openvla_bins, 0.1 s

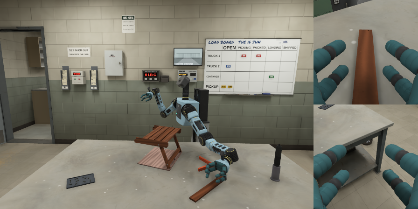R -140 -61 2042, -58 46 -67, -79 -11 60, 45, tips 18 -31 131, 19 31 131, -19 31 131, -19 -31 131. L 302 390 1011, -72 36 -59, -67 -13 73, 47, tips 19 31 131, 19 -32 131, -19 -31 131, -19 31 131. Base. Camera 625, 0 -98 -18

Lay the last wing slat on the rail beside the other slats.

128 128 128 128 128 128 104 128 128 128 128 128 128 128 128 128 128 128 128 128 130 128 128 128 128 105 128 128 128 128 128 128 128 128 128 128 128 128 128 128 128
